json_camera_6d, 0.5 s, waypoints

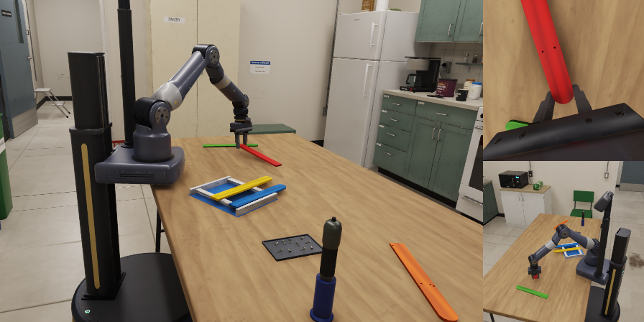R 0 -79 1848, 2 97 22, -75 16 -64, 37. Base. Camera 522, 4 -95 -30
{"arm": {"position": [0.000, -0.079, 1.848], "rotation": [0.656, 0.156, -0.739, -0.755, 0.161, -0.636], "gripper": 0.037}, "base": [0.000, 0.000, 0.000]}

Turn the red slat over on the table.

{"arm": {"position": [-0.003, -0.054, 1.856], "rotation": [0.655, 0.246, -0.714, -0.754, 0.157, -0.638], "gripper": 0.000}, "base": [0.000, 0.000, 0.000]}
